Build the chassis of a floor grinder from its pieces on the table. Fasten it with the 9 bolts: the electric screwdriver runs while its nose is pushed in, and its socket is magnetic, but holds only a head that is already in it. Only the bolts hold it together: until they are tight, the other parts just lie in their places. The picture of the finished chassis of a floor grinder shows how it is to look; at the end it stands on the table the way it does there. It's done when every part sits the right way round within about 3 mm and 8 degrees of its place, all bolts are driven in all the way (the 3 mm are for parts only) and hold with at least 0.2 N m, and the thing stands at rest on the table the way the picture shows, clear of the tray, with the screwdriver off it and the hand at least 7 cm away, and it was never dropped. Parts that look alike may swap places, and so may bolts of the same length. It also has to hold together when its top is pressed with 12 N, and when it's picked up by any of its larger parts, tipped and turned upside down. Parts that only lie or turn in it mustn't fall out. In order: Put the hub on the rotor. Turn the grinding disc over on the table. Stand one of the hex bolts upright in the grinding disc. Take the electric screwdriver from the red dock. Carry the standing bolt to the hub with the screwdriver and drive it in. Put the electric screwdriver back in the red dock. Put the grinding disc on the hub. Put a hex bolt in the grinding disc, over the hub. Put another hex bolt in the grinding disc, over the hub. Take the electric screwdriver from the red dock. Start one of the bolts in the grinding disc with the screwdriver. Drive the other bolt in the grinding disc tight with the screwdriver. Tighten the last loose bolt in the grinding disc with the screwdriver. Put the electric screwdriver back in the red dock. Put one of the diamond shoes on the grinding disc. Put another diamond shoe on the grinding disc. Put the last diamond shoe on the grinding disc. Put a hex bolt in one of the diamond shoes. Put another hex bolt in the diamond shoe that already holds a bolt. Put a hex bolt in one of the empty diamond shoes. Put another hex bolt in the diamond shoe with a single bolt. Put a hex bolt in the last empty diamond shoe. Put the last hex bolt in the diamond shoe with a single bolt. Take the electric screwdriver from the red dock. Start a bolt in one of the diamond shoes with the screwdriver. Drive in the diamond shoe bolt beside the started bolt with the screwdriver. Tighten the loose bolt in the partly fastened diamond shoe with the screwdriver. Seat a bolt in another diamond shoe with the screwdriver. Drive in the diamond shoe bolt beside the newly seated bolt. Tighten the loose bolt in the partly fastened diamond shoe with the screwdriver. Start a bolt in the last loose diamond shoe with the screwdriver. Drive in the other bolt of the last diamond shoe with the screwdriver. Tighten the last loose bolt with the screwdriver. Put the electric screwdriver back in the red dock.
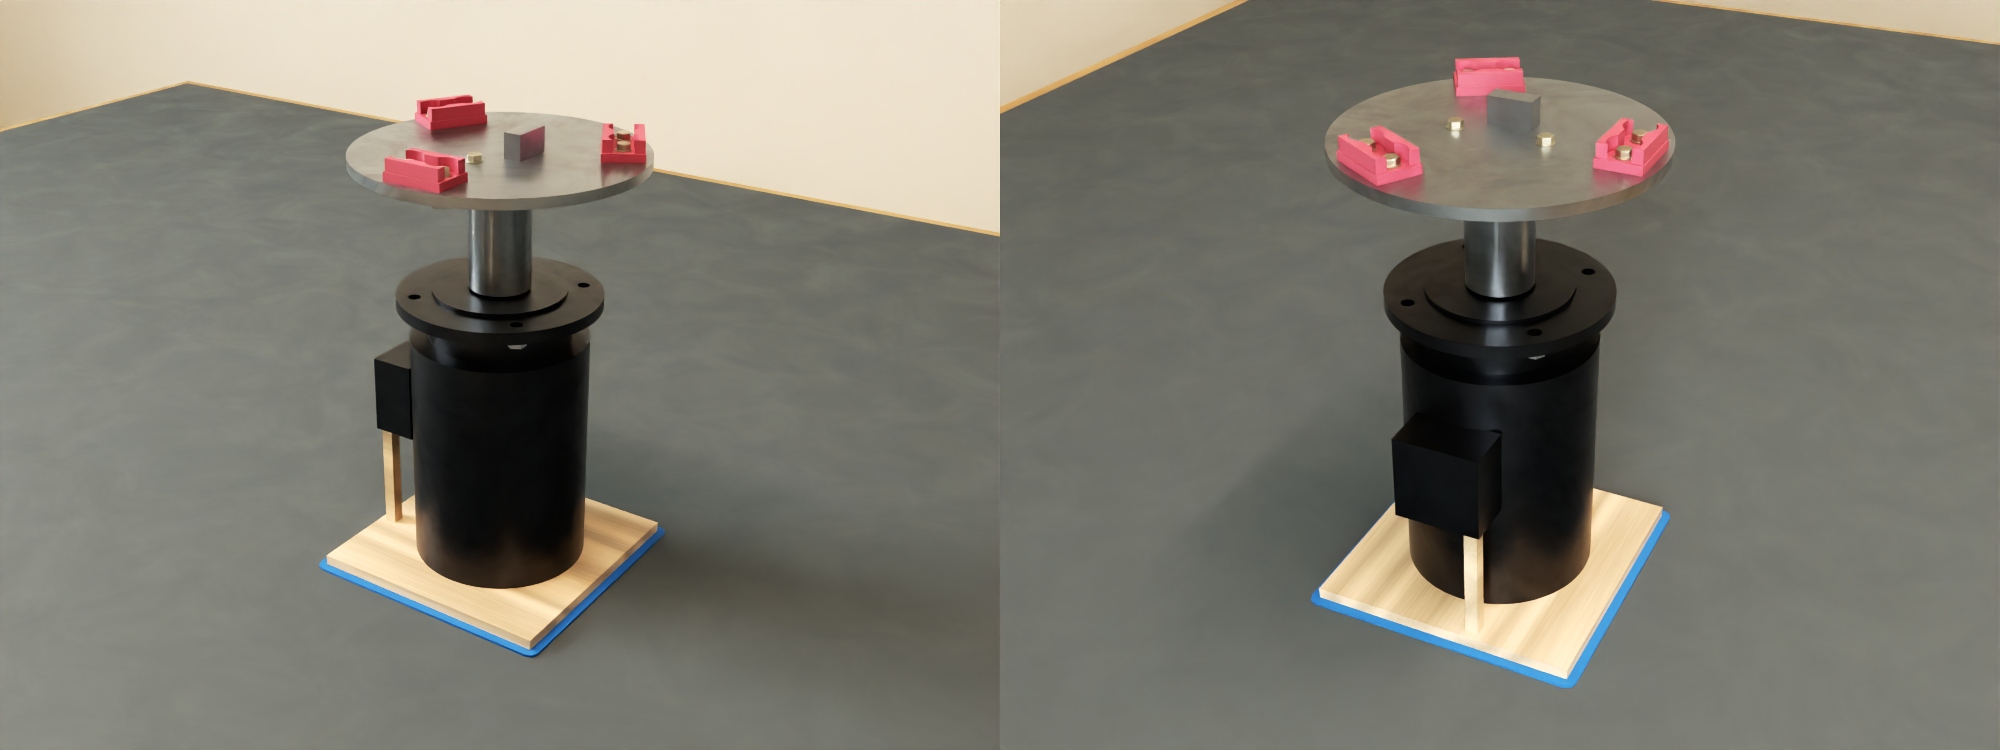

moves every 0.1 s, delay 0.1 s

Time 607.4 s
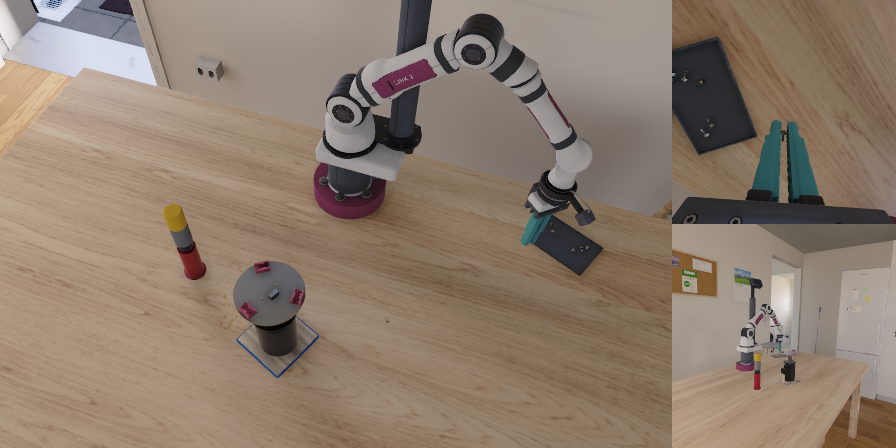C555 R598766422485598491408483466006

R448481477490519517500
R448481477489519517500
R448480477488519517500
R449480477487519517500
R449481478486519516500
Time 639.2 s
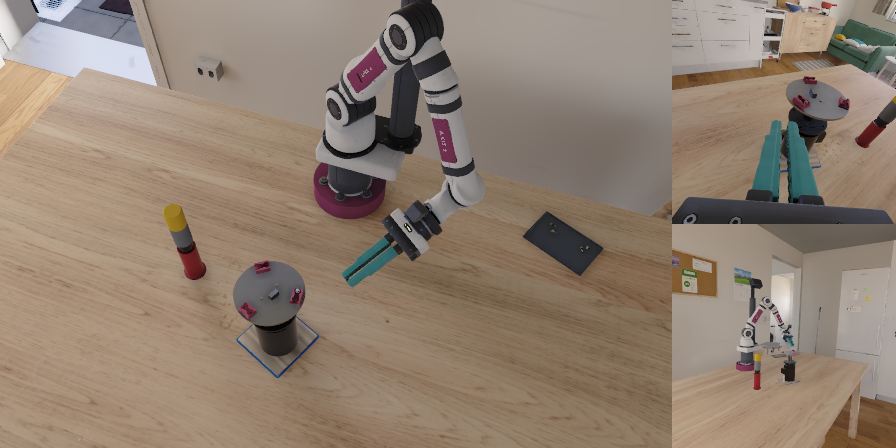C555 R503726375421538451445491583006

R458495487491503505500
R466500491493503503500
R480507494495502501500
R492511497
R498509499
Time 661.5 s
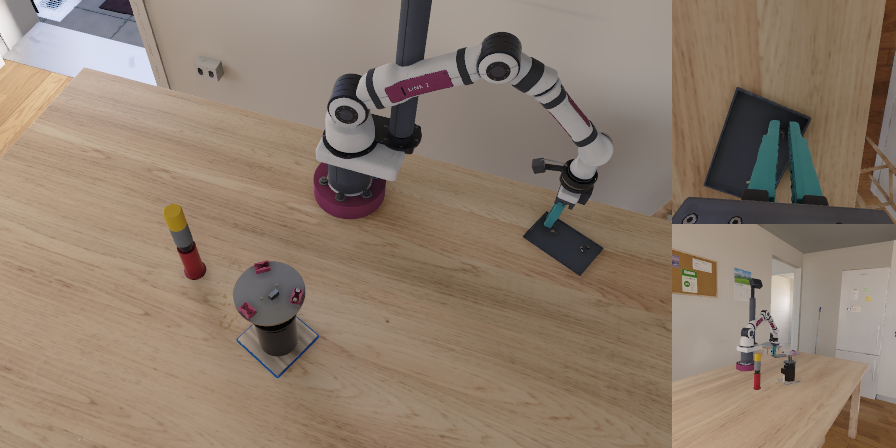C555 R623780445494600502545501589010

R500504499
hold
hold
R500500500500500500490
hold
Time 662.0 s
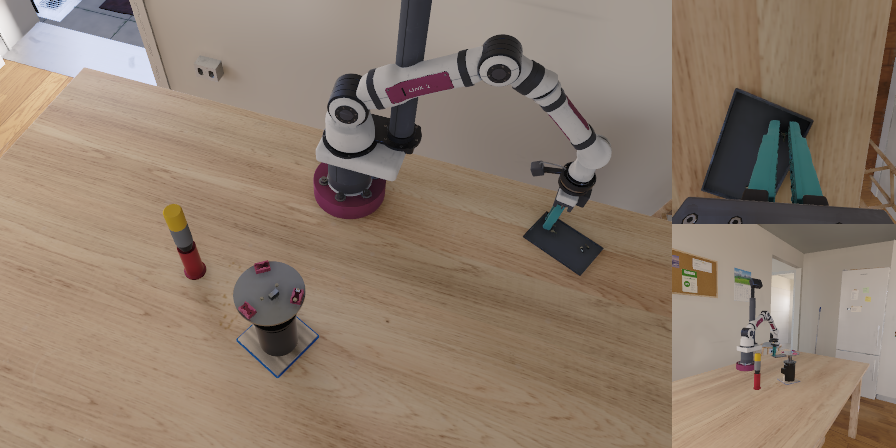C555 R623781445494600502545501589010

hold
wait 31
R500499500
R500497500
R498491500
R496484499500499501500
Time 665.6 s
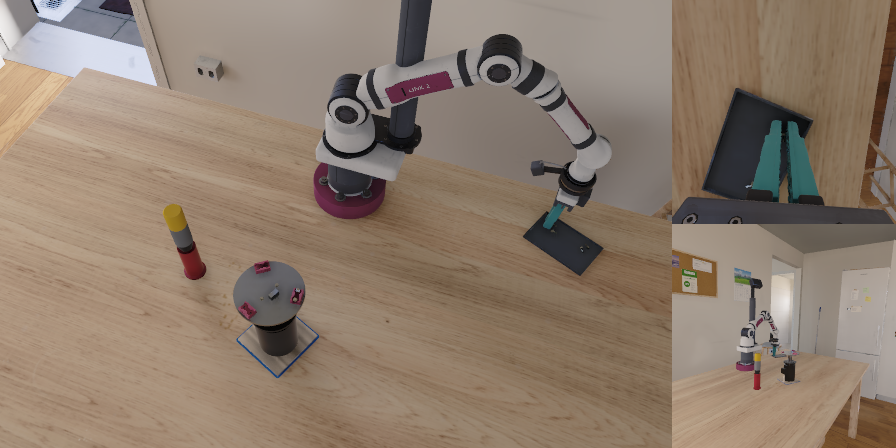C555 R623781445494600502545501589006

R485479494500499505500
R470478489500500509500
R458479485499500513500
R451480483499499515500
R448481483499499516500
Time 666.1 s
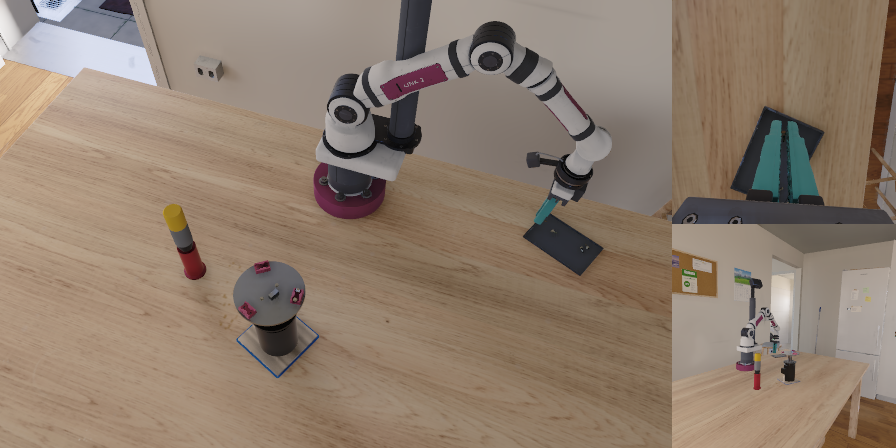C555 R612771440485599502544505590006

R448481482499499516500
R448480482499499516500
R447480483499498516500
R447481482499498516500
R447482481499498516500
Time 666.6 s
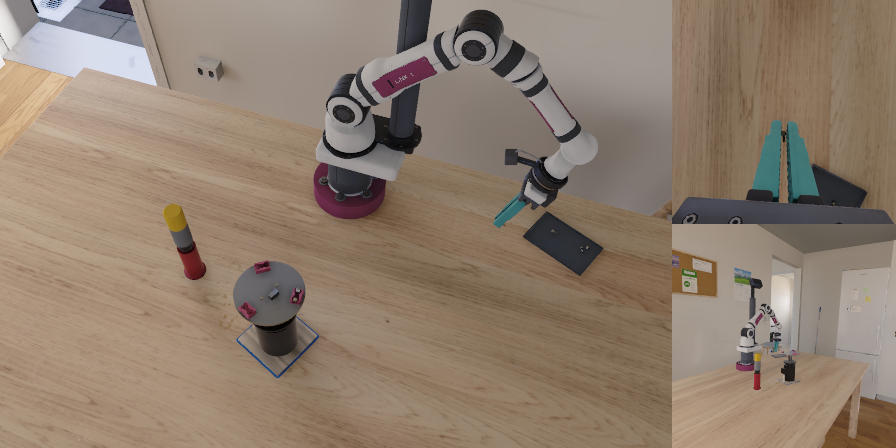C555 R582759430458591499538518591006

R448481481499498516500
R448480482499498516500
R448480482500498516500
R447479482500498516500
R448479482500498516500
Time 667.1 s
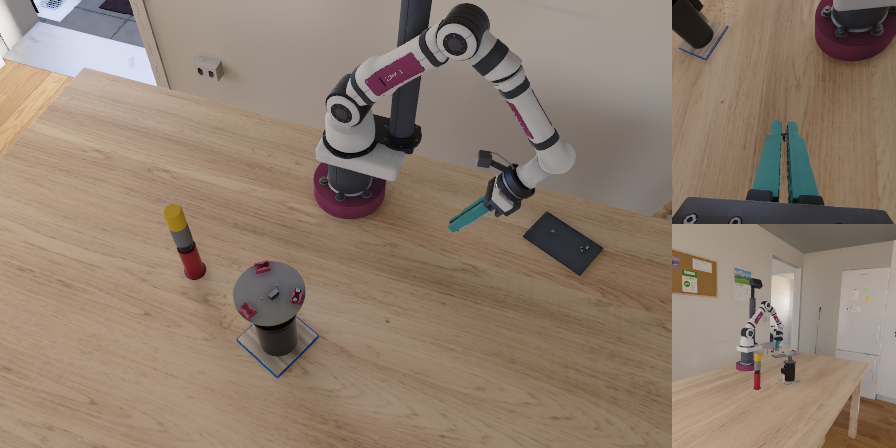C555 R555749420437577497529527592006

R448480482500498517500
R448480482501498517500
R449479482501497516500
R450478482501497516500
R450478483502497516500
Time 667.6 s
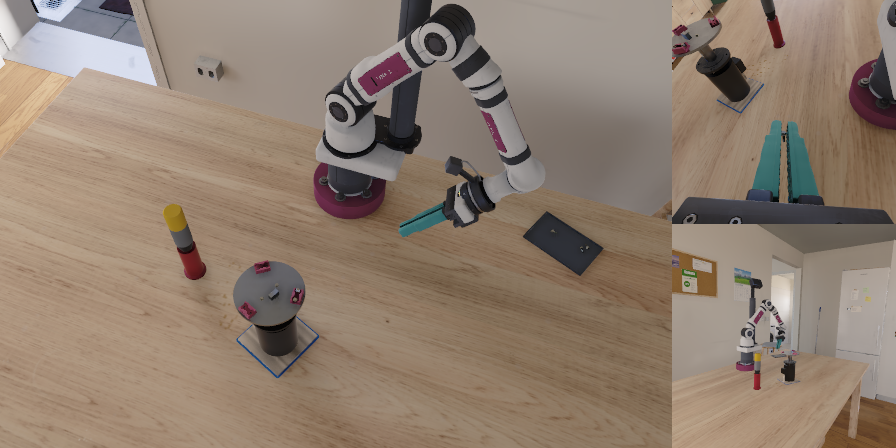C555 R530740411421561496519531593006

R450478483502497516500
R450478484503497516500
R450479484503497515500
R449480483504496515500
R450482481505496515500
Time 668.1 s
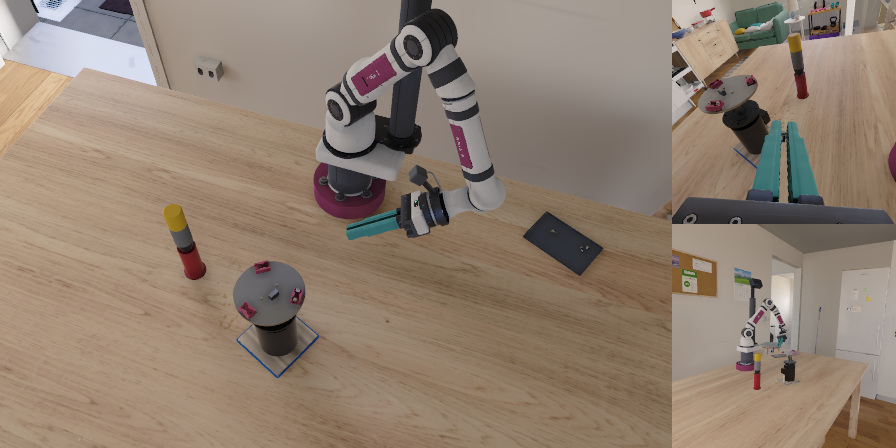C555 R501727401407537494506530595006

R450484480506496514500
R452488479507496512500
R454493479508496510500
R460500481508496509500
R468506484507496507500
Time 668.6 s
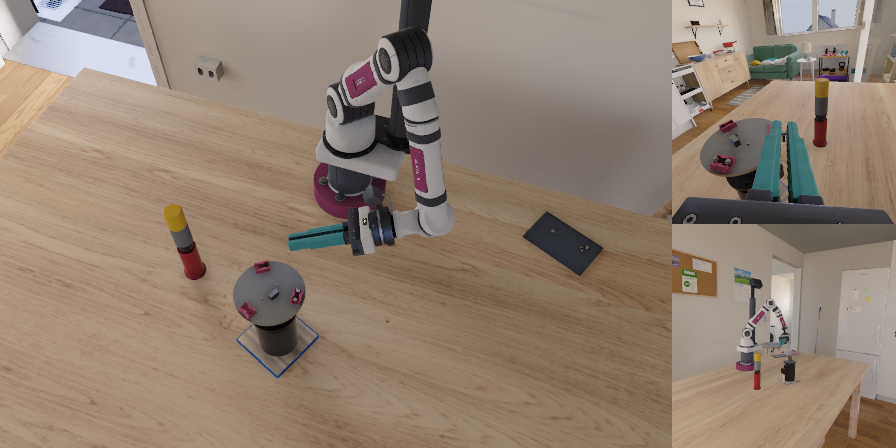C555 R478721392402519493496519598006

R480511490505497504500
R491514496
R498511499
hold
hold
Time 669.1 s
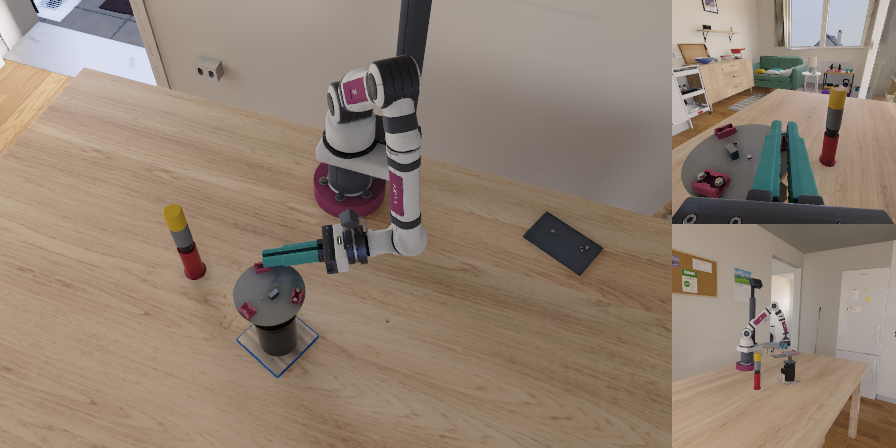C555 R469726387401513490492512599006

hold
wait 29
R500501500
R500502500
R500503500
R500503500
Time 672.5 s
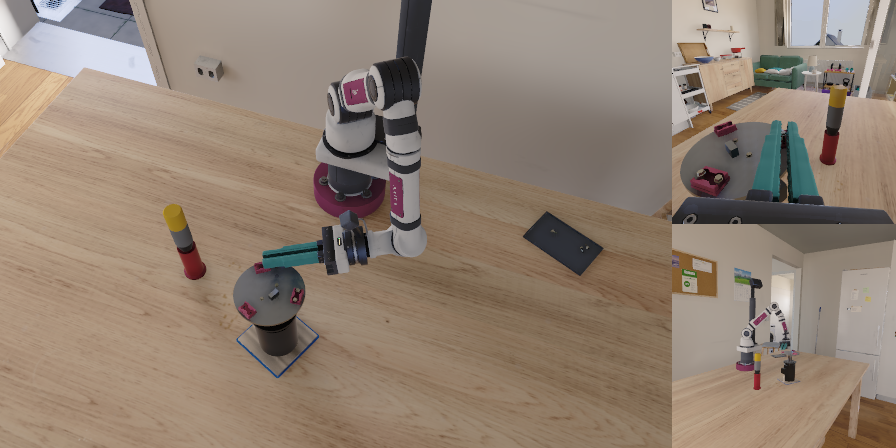C555 R469726387401513490492512599006

R500503500
hold
R500501500
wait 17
R500501500
hold
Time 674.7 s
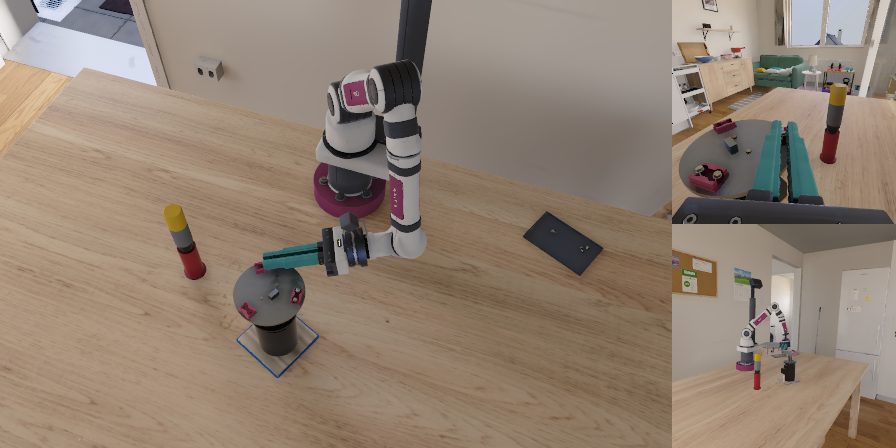C555 R469728387401513490492512599006

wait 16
R500500500501500500515
R500500500501500500507
hold
hold
hold
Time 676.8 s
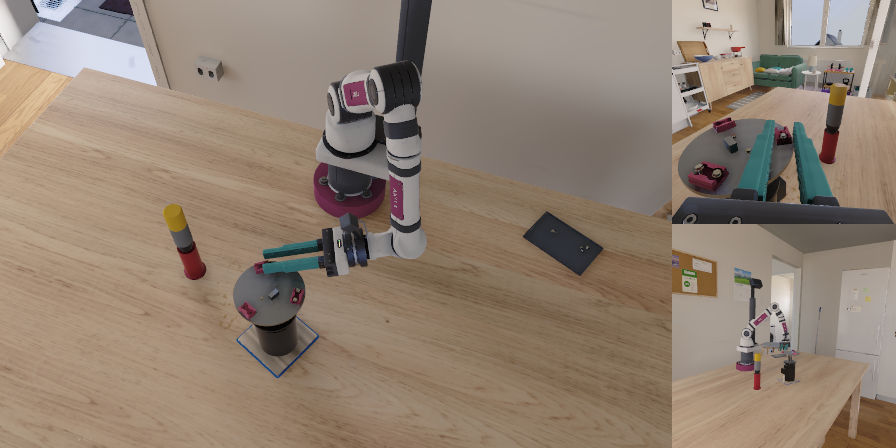C555 R469728387401513490492511599013

hold
hold
hold
hold
hold
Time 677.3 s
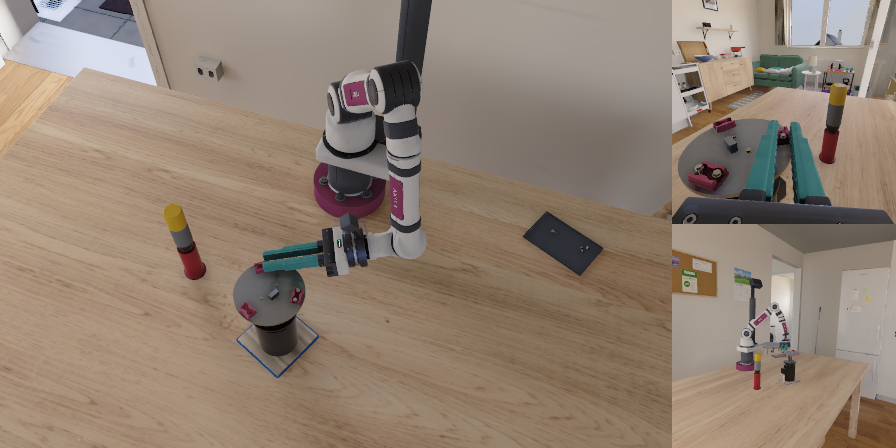C555 R469728387401513490492511599013

hold
hold
hold
hold
hold
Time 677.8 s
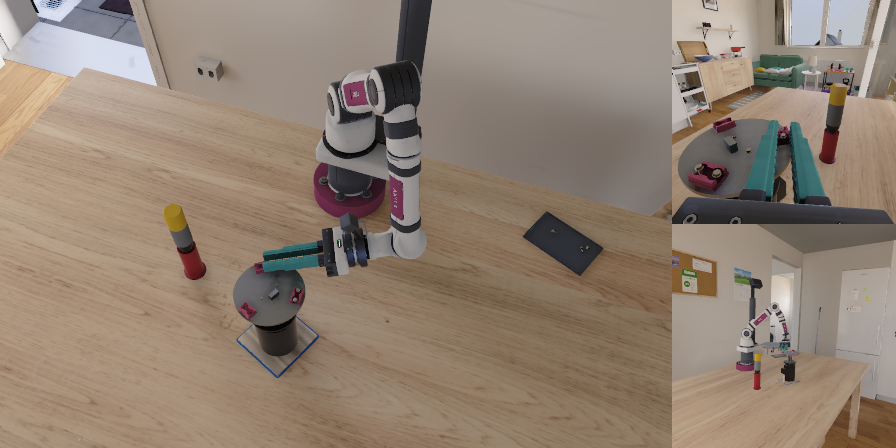C555 R469728387401513490492511599013

hold
hold
hold
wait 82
R500498500
R501494501
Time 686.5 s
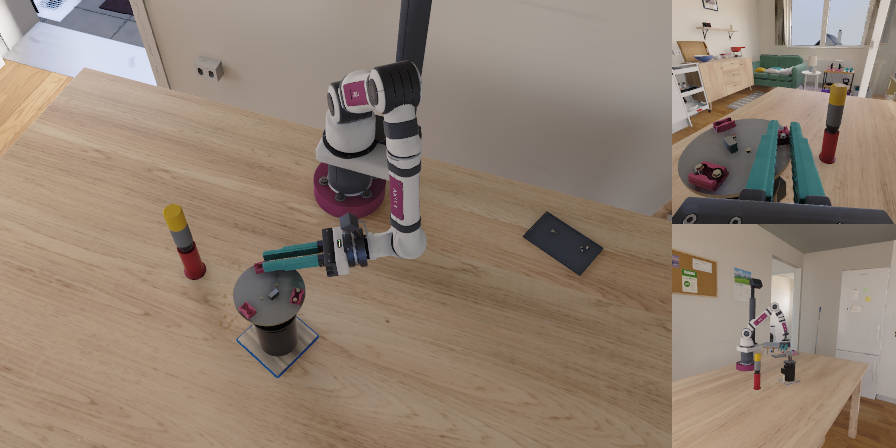C555 R469728387401513490492511599013

R503488502499500499500
R511486505497501498500
R525490510493502496500
R538495515491502493500
R545501519490503490500
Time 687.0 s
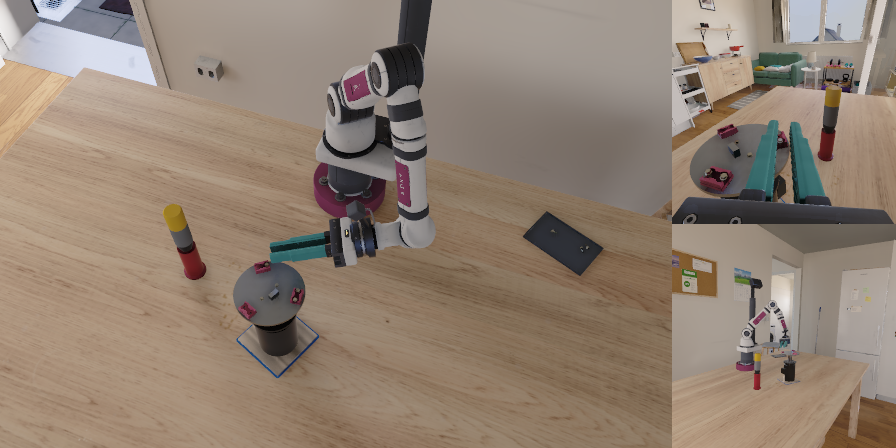C555 R476723390402517490494518598013

R548507520490503488500
R549512519491504487500
R549515517493504486500
R549518516495504485500
R550520515496504484500
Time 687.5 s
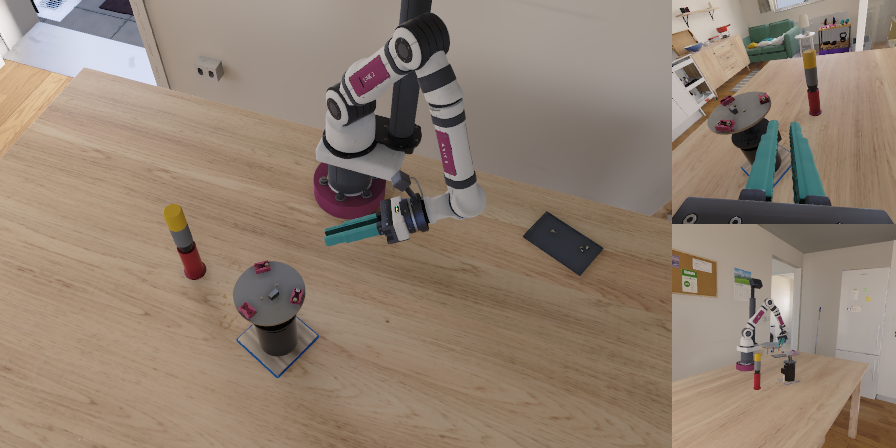C555 R502728400407537491504533594013

R550521515497504483500
R550521515498504483500
R551520515498503483500
R551520516498503483500
R551519517499504483500
